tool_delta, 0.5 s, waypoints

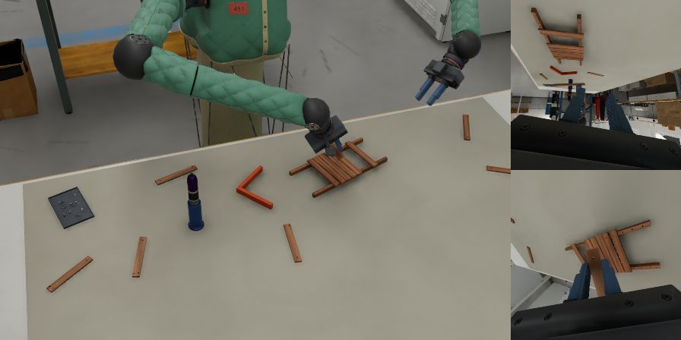R 248 1196 1390, 39 87 29, -83 47 -30, 20. L 531 1107 1531, -60 59 -54, 56 -17 -81, 36. Base. Camera 1357, 0 68 74, 100 -1 0

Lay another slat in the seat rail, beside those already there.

R487556574444514475496 L613486436503541464500 B500500500
